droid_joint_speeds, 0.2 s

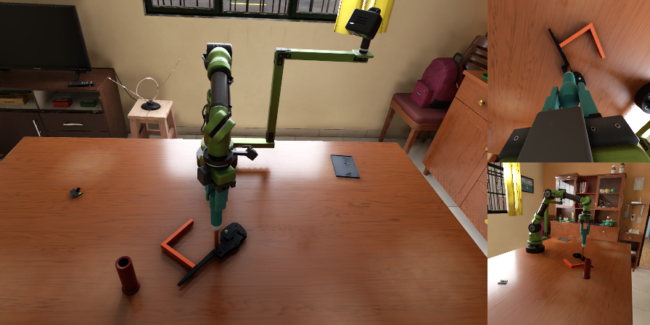R joints -4 23 -3 81 -27 90 33, 457 7 225, 1 -4 -100, -85 -52 1, 37. Camera 1037 26 797, -79 7 -61, 4 100 5

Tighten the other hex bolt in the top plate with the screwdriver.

[0.02, -0.02, 0.01, -0.02, 0.00, 0.03, -0.08, 0.71]
